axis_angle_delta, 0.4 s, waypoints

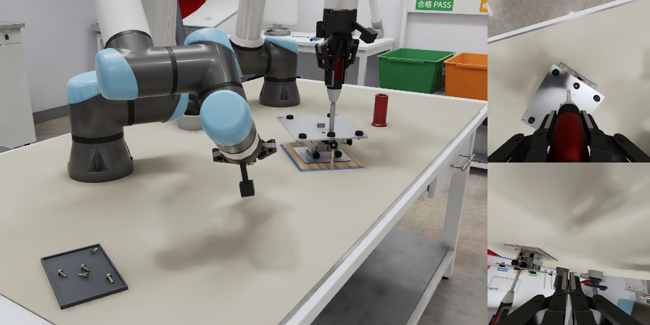R 427 -348 85, -35 77 -54, -84 -51 -18, 2. L 482 -61 217, -1 2 -100, -24 -97 -1, 38. Camera 962 -1166 433, -52 78 -34, 83 56 0

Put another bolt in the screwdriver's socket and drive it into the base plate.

right position: 0.6 8.0 -0.2; rotation: 0.48 0.84 -0.27 17.6; gripper: 0.0
left position: 0.0 0.0 -0.4; rotation: 0.36 -0.93 -0.12 0.2; gripper: 2.8
